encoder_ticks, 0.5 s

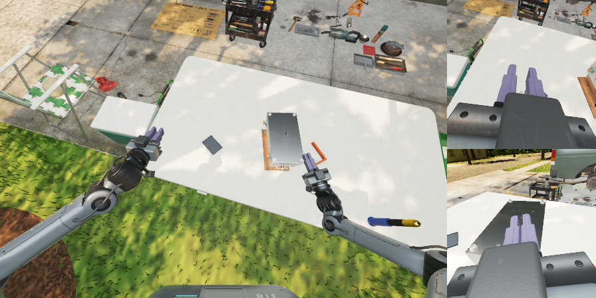R joints 10 59 -79 85 62 8 57, 462 -374 1033, 97 24 -3, 24 -96 12, 6. L joints 2 63 -37 129 12 -42 54, 507 247 1187, 89 -16 -42, -18 -98 0, 18. Torso joints 650. Base. Head 0 69. Camera 216 0 1758, 36 0 -93, 0 -100 0
2167,2723,1149,3012,2752,2142,2699,6,2075,2763,1622,3518,2182,1566,2665,18,650,0,0,2048,2049,2830

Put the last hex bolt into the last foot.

2149,2642,1173,2854,2762,2198,2758,0,2075,2762,1622,3518,2182,1565,2666,18,650,0,0,2048,2048,2830
